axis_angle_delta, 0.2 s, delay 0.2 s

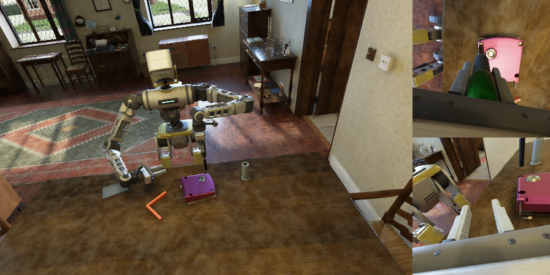R 354 -90 113, -49 85 -22, 87 49 -3, 37. L 374 160 238, 0 1 -100, 100 -9 0, 34. Base. Camera 1372 162 987, -82 2 -57, 10 99 -11

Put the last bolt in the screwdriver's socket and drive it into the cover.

right position: 1.0 2.2 -0.7; rotation: -0.88 -0.39 -0.28 18.1
left position: 0.6 1.5 3.8; rotation: 0.00 0.05 1.00 0.5; gripper: 2.4
base: 0.0 0.0 0.0
